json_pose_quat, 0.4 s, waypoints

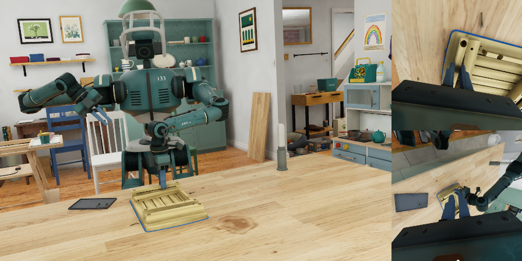R 375 -172 290, 1 64 -77, -23 75 62, 10. L 491 21 46, 0 0 -100, 97 23 -1, 12. Base. Camera 1755 25 447, -98 11 -16, 12 99 -8
{"right": {"position": [0.375, -0.172, 0.290], "rotation": [0.041, -0.107, 0.934, 0.338], "gripper": 0.010}, "left": {"position": [0.491, 0.021, 0.046], "rotation": [0.001, -0.622, -0.783, 0.002], "gripper": 0.012}, "base": [0.000, 0.000, 0.000]}

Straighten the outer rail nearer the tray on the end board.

{"left": {"position": [0.492, 0.021, 0.041], "gripper": 0.000}}
